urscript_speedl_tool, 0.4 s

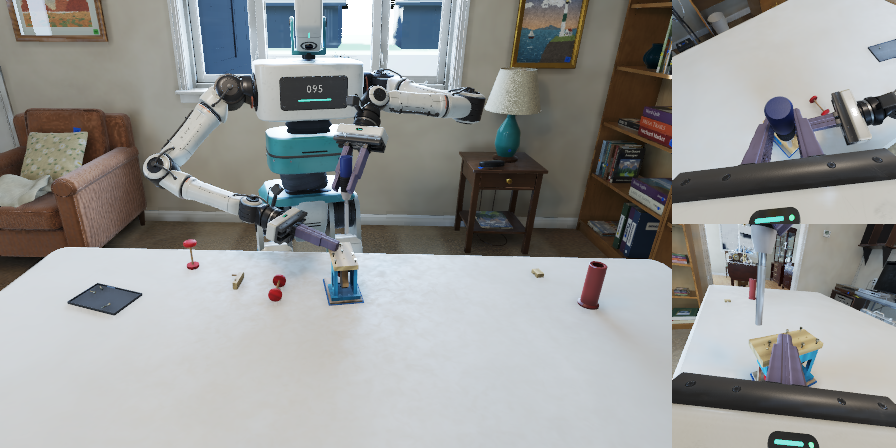R -5 525 1053, 88 20 -43, -44 0 -90, 0. L 19 373 1071, -32 72 -62, -88 2 48, 30. Base. Camera 642, 0 40 91, 100 0 0

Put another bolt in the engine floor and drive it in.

speedl(in_tool([0.000, 0.000, 0.000, 0.00, 0.00, 0.00]), a=5) # right
rq_move(250) # right
speedl(in_tool([0.005, 0.014, 0.055, 0.00, 0.00, 0.00]), a=5) # left
rq_move(255) # left
set_base([0.000, 0.000, 0.000])
